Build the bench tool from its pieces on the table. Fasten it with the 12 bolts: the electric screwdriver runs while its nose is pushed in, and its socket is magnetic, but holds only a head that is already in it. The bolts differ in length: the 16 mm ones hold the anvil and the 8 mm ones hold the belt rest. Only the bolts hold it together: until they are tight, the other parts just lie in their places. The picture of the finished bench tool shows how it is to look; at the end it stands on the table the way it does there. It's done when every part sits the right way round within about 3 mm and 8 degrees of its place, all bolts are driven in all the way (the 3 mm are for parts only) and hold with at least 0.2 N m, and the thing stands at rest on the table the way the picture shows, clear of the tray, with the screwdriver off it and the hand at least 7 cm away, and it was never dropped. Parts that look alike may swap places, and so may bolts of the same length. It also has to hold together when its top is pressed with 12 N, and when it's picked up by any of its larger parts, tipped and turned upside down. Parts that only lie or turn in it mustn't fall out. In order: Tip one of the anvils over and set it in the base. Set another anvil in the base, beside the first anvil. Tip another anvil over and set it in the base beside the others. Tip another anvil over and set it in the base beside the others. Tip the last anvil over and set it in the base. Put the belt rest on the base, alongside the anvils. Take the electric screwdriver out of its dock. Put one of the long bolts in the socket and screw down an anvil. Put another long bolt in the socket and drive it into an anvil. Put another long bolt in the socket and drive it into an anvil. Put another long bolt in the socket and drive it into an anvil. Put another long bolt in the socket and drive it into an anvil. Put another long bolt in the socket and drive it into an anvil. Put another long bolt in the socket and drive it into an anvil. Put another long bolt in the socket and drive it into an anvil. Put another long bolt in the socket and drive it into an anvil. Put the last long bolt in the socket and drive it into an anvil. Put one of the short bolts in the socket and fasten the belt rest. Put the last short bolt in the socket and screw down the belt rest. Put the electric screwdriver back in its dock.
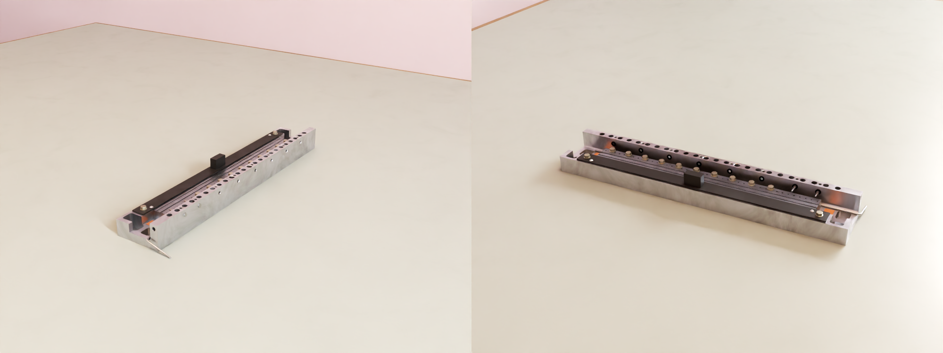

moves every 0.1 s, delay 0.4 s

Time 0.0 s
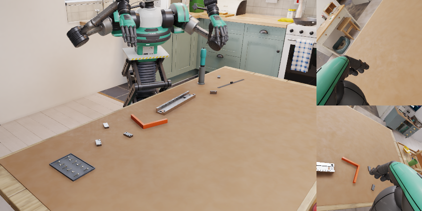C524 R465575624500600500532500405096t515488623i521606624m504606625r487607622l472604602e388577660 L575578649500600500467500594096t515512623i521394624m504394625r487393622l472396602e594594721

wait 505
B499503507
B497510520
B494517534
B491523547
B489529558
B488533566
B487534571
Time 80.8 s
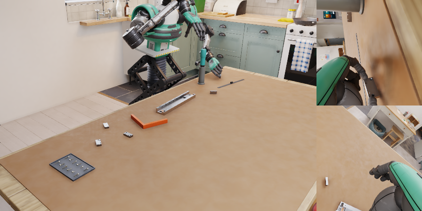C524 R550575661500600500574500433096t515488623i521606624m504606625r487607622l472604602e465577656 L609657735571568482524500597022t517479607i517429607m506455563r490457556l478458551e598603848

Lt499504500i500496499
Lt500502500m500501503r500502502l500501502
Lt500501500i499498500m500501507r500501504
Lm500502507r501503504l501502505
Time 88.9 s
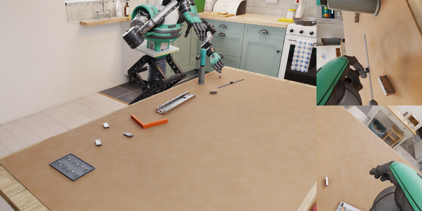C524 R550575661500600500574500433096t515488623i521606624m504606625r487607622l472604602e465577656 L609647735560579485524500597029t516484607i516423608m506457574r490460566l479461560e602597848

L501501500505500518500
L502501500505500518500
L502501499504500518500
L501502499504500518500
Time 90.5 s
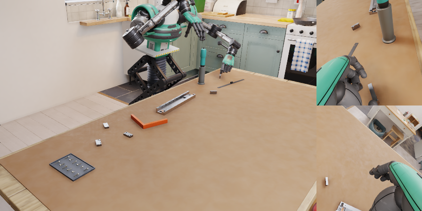C524 R550575661500600500574500433096t515488623i521606624m504606625r487607622l472604602e465577656 L607652736460591510524500597029t516484607i516423608m506457574r490460566l479461560e609598834

L500500500501500503500
hold
hold
hold
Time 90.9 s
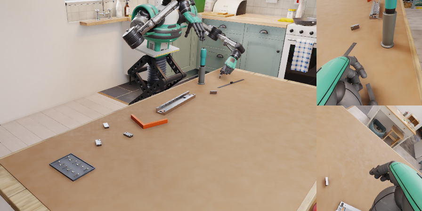C524 R550575661500600500574500433096t515488623i521606624m504606625r487607622l472604602e465577656 L607652736448584512524501597029t516484607i516423608m506457574r490460566l479461560e609601829

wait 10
L500502500
L499507501500499500500
L499511501500498500500
L500511501
L499510501
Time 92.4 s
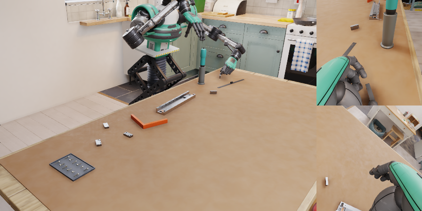C524 R550575661500600500574500433096t515488623i521606624m504606625r487607622l472604602e465577656 L607652736447584513524500597029t516484607i516423608m506457574r490460566l479461560e609601829

L499509500
L500507500
L500504500
Le502497500
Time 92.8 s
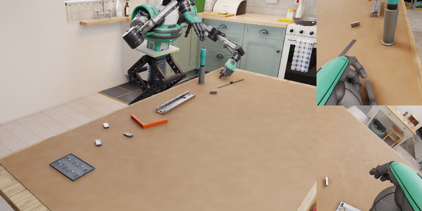C524 R550575661500600500574500433096t515488623i521606624m504606625r487607622l472604602e465577656 L607657736447584512522500598029t516484607i516423608m506457574r490460566l479461560e608603829

hold
hold
hold
hold
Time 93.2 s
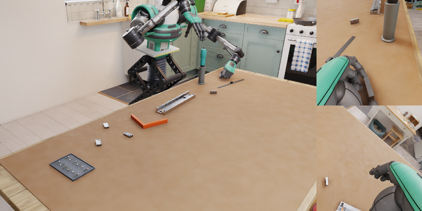C524 R550575661500600500574500433096t515488623i521606624m504606625r487607622l472604602e465577656 L606659736447584512522500598029t516484607i516423608m506457574r490460566l479461560e608603829

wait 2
Lt500497499i500503500
Lt501495499i501505500
Lt501494500i501505500
Li501505500
Lt500501500i500501500
Lt499499499i500504499m500500499r500500499l500500499
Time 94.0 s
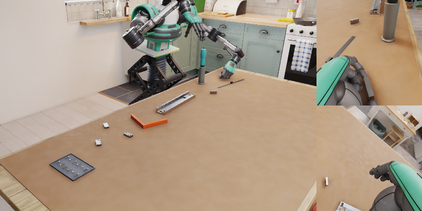C524 R550575661500600500574500433096t515488623i521606624m504606625r487607622l472604602e465577656 L606659736447584512522500598024t516480606i517426608m506457574r490460566l479461560e608603829

Lt500494498i501507497m500500497r500500497l500500497
Lt500491498i501509497l501500497
Lt501492498m500500497r500500497l501499497
Lt501490498i501510497m500500497r500500497l501499497
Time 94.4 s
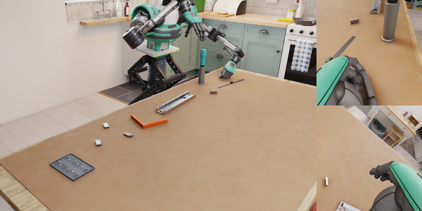C524 R550575661500600500574500433096t515488623i521606624m504606625r487607622l472604602e465577656 L607659736447584512522500598022t516480606i517428608m506456573r490460565l479461559e608603829

Lm500500497r500500497
Lm500500497r500500497l500500498
Lt501490497m500500497r500499497l500500498
Lm500500497l500500498
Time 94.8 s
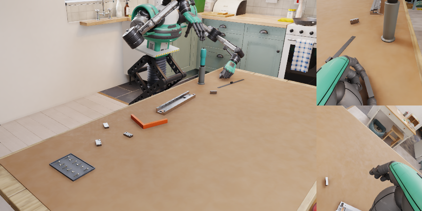C524 R550575661500600500574500433096t515488623i521606624m504606625r487607622l472604602e465577656 L607659736447584512522500598021t516479606i517429607m506456570r490460562l479460555e608603829

Lm500500497r500499498l500499498
hold
Lm500499498r500499499
L500499500500500499500r499499499l500499499
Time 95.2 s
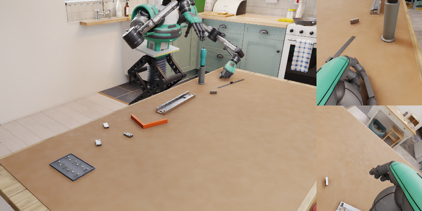C524 R550575661500600500574500433096t515488623i521606624m504606625r487607622l472604602e465577656 L607659736447584512522500598021t517479607i517429608m506456564r490459557l479459552e608603829

L500498501499500495500m500499499
L500497501498500491500r500499499
L499496501497500486500
L499496500496500483500
L499496500496500482500
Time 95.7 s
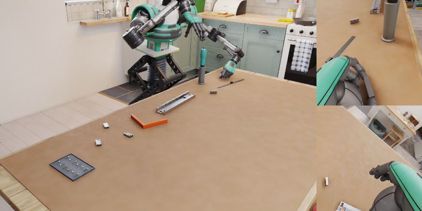C524 R550575661500600500574500433096t515488623i521606624m504606625r487607622l472604602e465577656 L607659736450586511522500598022t517479607i517429608m506455563r490458556l478458551e608602830

L499496500496500482500
L499497500495500482500
L499498501495500482500
L499499500496500482500
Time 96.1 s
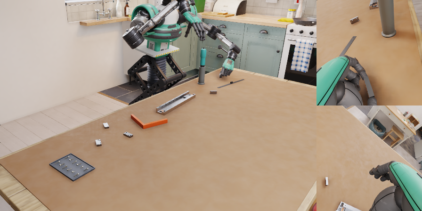C524 R550575661500600500574500433096t515488623i521606624m504606625r487607622l472604602e465577656 L607658736471596507522499598022t517479607i517429608m506455563r490458556l478458551e609598836

L499499499496500482500
L499500500496500482500
L499500500496500482500
L499500500496500482500
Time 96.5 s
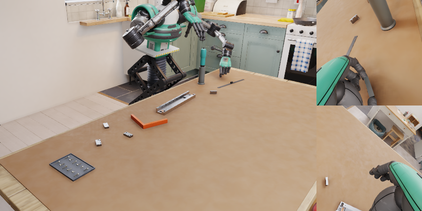C524 R550575661500600500574500433096t515488623i521606624m504606625r487607622l472604602e465577656 L608657736502600500522500598022t517479606i517429608m506455563r490458556l478458551e608595841

L500501501495500482500
L500501501495500481500
L499501500496500481500
L499501500496500481500
